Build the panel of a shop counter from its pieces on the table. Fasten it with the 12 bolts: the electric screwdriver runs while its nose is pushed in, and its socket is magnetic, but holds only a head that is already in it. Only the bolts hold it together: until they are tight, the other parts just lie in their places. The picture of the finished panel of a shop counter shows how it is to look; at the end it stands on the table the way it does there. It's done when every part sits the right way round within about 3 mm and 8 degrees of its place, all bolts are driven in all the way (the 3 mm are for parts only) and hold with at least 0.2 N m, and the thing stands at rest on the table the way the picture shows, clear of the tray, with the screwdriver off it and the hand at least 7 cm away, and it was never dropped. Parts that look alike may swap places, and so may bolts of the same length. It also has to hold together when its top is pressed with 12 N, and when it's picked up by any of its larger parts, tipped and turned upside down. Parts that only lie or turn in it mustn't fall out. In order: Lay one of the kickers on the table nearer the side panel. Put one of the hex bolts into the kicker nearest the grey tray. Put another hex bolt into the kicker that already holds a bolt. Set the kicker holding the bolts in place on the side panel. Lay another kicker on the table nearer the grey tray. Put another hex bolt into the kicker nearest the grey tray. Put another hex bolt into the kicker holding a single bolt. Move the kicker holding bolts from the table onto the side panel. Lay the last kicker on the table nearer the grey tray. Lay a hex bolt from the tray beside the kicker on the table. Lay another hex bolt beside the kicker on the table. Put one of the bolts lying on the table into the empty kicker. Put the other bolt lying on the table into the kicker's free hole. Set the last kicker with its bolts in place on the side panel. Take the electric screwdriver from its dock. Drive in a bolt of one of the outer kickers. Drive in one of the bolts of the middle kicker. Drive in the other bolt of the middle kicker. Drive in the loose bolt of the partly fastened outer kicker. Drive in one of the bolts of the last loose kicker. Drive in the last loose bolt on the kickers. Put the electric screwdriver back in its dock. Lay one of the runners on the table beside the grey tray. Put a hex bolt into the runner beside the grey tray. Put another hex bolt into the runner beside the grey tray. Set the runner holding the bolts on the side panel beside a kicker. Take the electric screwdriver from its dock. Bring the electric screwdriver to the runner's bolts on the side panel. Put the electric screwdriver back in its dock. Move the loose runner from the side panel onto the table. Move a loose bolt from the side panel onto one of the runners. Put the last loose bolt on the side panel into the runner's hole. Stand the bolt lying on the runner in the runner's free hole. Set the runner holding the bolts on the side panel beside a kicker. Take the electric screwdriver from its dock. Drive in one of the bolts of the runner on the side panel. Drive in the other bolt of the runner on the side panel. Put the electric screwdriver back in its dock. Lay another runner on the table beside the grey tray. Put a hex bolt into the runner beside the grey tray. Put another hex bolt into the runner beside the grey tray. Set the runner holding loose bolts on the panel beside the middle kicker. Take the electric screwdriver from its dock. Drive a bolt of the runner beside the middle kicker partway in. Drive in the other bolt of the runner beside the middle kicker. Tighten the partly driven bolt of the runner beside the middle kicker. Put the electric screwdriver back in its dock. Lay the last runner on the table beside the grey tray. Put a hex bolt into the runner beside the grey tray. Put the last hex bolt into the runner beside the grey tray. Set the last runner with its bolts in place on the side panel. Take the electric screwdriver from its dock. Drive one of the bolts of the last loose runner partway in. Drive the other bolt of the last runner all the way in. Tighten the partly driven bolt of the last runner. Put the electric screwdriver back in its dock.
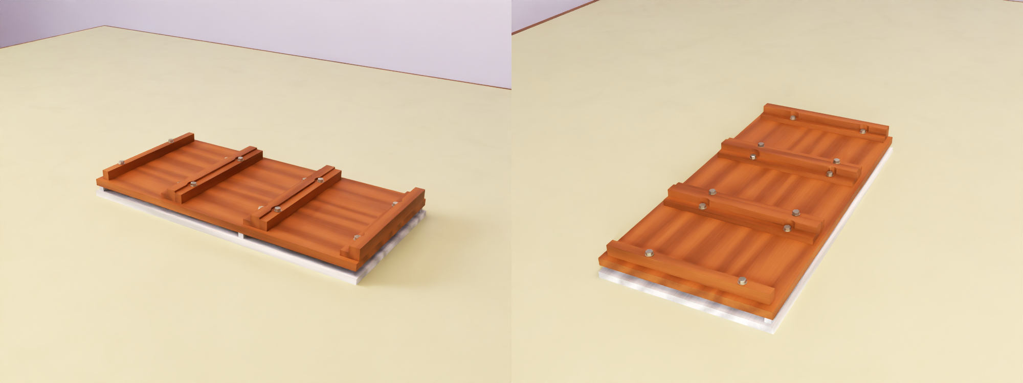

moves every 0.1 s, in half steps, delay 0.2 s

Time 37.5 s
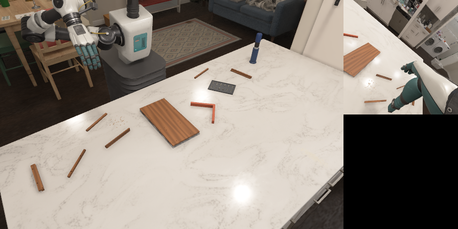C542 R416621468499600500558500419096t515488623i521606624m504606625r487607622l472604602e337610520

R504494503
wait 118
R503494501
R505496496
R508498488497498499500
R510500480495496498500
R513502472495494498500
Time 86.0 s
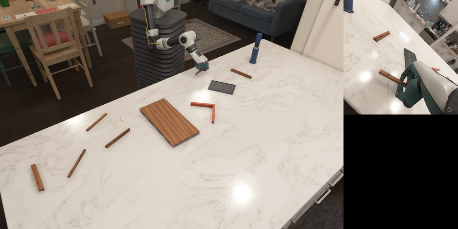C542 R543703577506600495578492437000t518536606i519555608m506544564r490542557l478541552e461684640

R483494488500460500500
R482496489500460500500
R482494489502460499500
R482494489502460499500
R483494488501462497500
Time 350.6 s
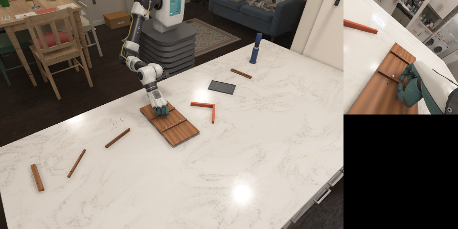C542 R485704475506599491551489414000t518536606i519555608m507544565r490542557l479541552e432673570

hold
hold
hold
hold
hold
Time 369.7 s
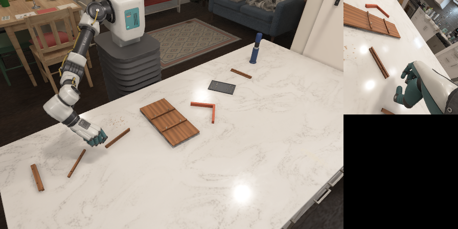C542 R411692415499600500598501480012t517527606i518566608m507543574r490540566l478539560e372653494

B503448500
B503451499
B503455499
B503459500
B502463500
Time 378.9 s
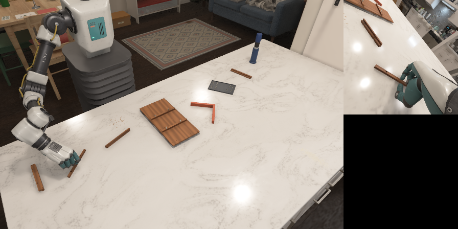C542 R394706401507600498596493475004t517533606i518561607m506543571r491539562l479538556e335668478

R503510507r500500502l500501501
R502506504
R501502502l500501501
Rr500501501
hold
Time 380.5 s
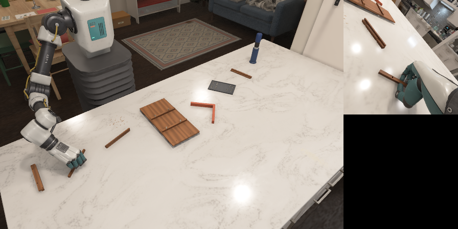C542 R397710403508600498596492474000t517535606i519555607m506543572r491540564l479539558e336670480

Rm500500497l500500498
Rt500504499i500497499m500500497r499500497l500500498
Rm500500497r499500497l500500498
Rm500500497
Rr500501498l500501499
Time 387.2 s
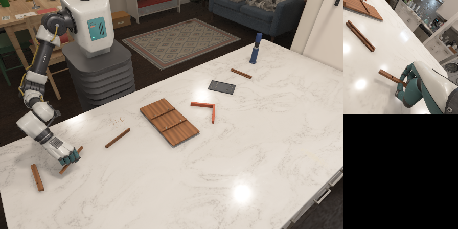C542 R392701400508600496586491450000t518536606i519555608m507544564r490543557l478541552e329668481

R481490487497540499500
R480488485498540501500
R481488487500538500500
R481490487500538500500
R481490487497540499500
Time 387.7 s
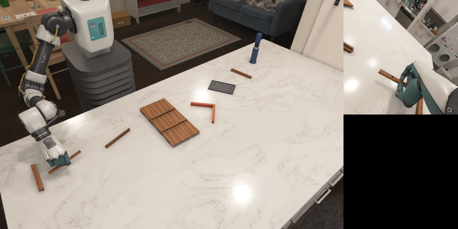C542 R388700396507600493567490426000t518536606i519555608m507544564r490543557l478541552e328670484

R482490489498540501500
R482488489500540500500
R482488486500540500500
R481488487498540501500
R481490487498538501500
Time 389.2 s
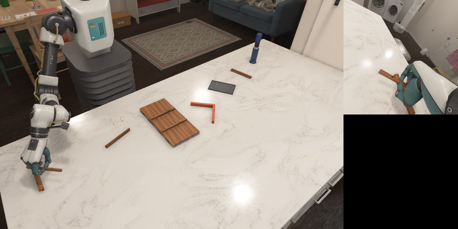C542 R372695384499599489472489405000t518536606i519555608m507544564r490543557l478541552e346675482

R478490486498538501500
R481490487500536500500
R484488490500534500500
R489488492500526500500
R493490494500518500500
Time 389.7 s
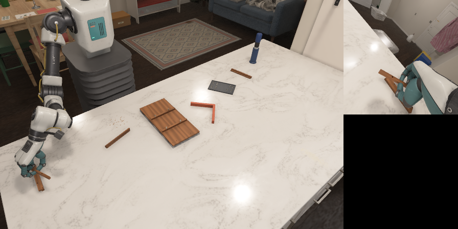C542 R367693380496599489443489419000t518536606i519555608m507544564r490543557l478541552e354672477

R495494498500510500500
hold
hold
hold
hold
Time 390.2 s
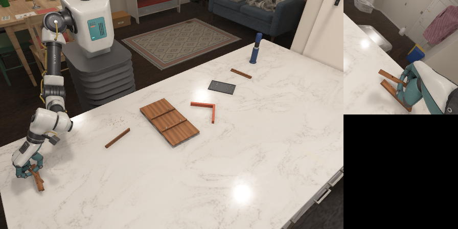C542 R366692379495599490434489426000t518536606i519555608m507544564r490543557l478541552e357671476

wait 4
B499502501
B497507504
B494513507
B491520511
B489526514
B487532517
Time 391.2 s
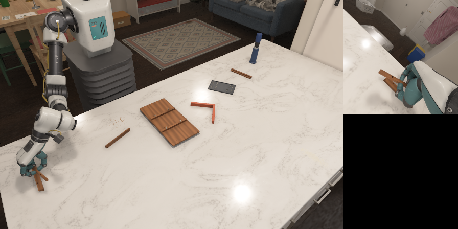C542 R371692383495599490435489424000t518536606i519555608m507544564r490543557l478541552e361671480

B484537520
B482541522
B479546525
R499494503 B477550527
R500492504498500501500 B476553529
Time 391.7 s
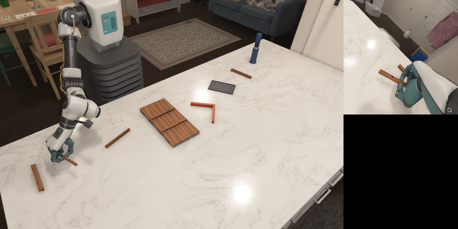C542 R395692401496599489441489420000t518536606i519555608m507544564r490543557l478541552e378671497

R499496503 B474557531
B474559532
B473561533
B472562534
B471562534
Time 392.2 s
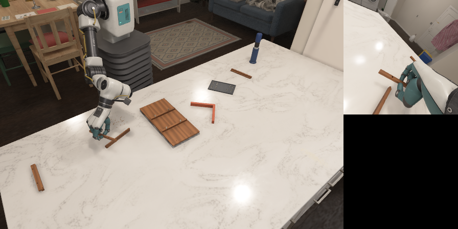C542 R432692436497599488452488413000t518536606i519555608m507544564r490543557l478541552e400671526

B471562534
B471562534
Rt501503498 B472561533
B474559532
B475557531
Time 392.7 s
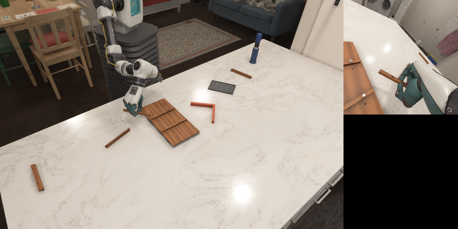C542 R461692471498599488462488408000t518536606i519555608m507544564r490543557l478541552e421671559

B476553529
B477550527
B479547525
B481542523
B483537520
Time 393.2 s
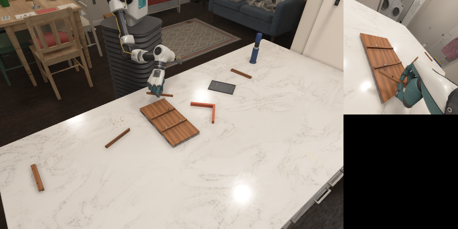C542 R484692505500599488472488405000t518536606i519555608m507544564r490543557l478541552e435671589

B486532517
B489526514
B492520511
B494514508
B497508504
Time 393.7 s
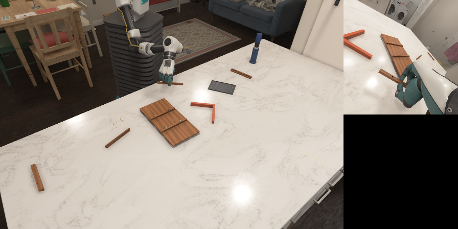C542 R495692526500599488477488403000t518536606i519555608m507544564r490543557l478541552e442671607

hold
hold
Rt501504499
hold
hold
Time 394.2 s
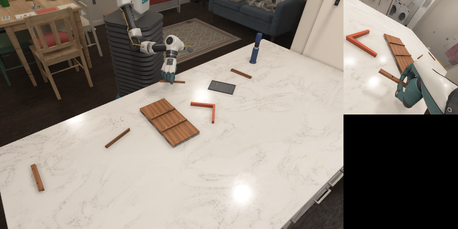C542 R497692528501599488478488403000t518536606i519555608m507544564r490543557l478541552e443671609

hold
hold
hold
hold
hold
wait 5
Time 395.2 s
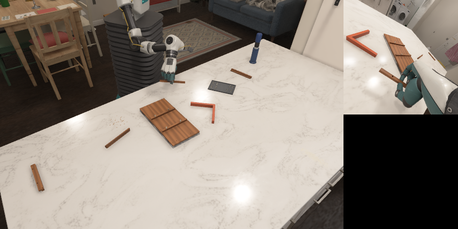C542 R497692529501599488478488403000t519536606i519555608m507544564r490543557l478541552e443671609

hold
Rt500504498
hold
R500500504
R499510507
R500524509
R499540512
R498550514500498500500
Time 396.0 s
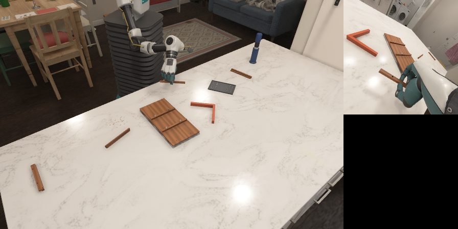C542 R497695529500599488478488403000t518536606i519555608m507544564r490543557l478541552e442672610

R496556515
R497550512
R500536509
R501522506
R500512504499500498500
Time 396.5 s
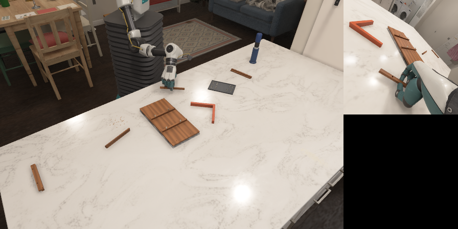C542 R497708532500599488479489403000t518536606i519555608m507544564r490543557l478541552e440675614

R500506504
R499502503
R499500503
hold
hold
hold
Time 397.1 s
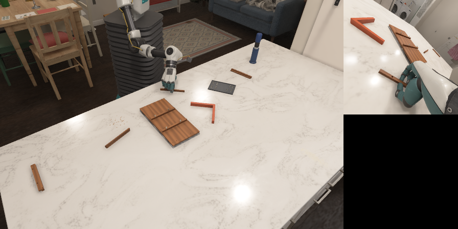C542 R497710532501599488479488403000t518536606i519555608m507544564r490543557l478541552e440676615

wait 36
Rt500502499i500498499
Rt500501500i500499500
Rt500498500i500502500
Ri500502500
Rt500498500
hold
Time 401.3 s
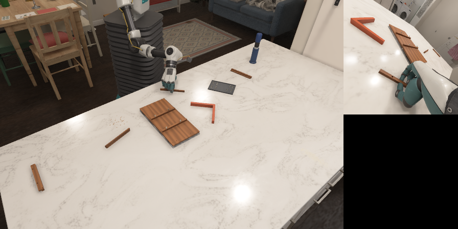C542 R497710532501599488479489403000t518536605i519556608m507544564r490543557l478541552e440676615

Rt500494503i500504500
R499496503t500493503
R501494502t500492503i499506500m500499502r500500502l500500502
R501492502t499493501i499503500m500499506r500500503l500500503
R501486502500498500500t499494501m500499507r500500504l500499503
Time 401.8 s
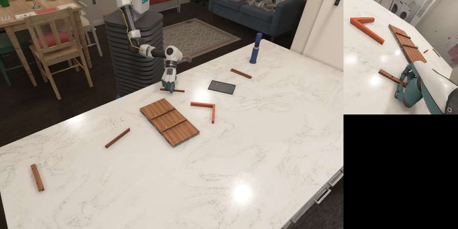C542 R497709532501599488479489403005t518532606i519561608m507544564r490543557l478541552e440676615

R499476503500494500500m500500506r500498505l500500503
R496468502501490502500t500498500i500504500m500500504l500500502
R495466503501482502500t500501499r500498503l500500502
R494470501503476501500r500500502
R490474502505468502500t500502500r500500502
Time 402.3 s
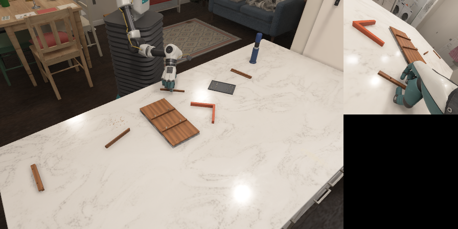C542 R497706532501599489484489402014t517525607i518565608m507543573r490540564l478541557e438675613

R490478502505464502500m500500501l501499502
R491480504505460502500l501500501
R493478503505460502500l501499501
R493476503506460504500
R493476503505460502500
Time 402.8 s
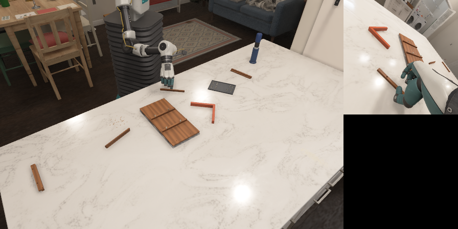C542 R495701532502600493513493401013t518527607i518567608m507543574r490540566l479540559e427674608

R493478503505460502500
R492480506505462502500
R494480505505466502500
R495482504505472502500
R496486502503480501500
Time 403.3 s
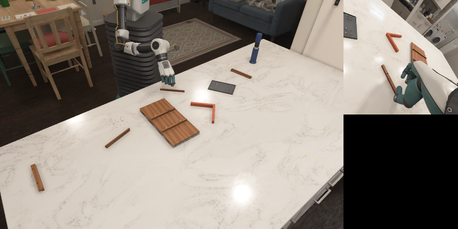C542 R493696533500600498545498411013t518527607i518567608m507543574r490540566l479539559e416667600

R496490502502488499500
hold
hold
hold
hold
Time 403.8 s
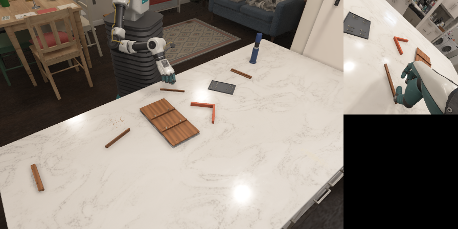C542 R492694533500600500556500417013t518527607i518567608m507543574r490540566l479539559e412664597

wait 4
B503501500
B509505500
B519510500
R506498504 B528515501
R510500502499500503500 B536518501
R507500501 B542522501
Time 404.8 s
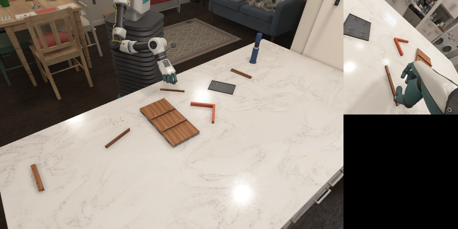C542 R497694534501600500555500417013t518527607i518567608m507543574r490540566l479539559e420665598

B546524501
B547524501
B547524501
B544523501
B540521501
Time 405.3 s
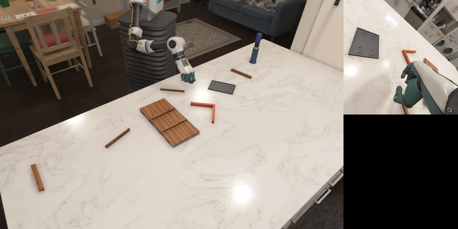C542 R525694535500600500556500417013t518527607i518567608m507543574r490540566l479539559e447665599

B534518500
B526513500
B517508500
hold
hold
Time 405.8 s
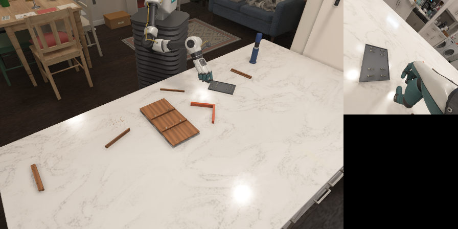C542 R545695537499600500556500417013t518527607i518567608m507543574r490540566l479539559e465664600

hold
hold
hold
hold
hold
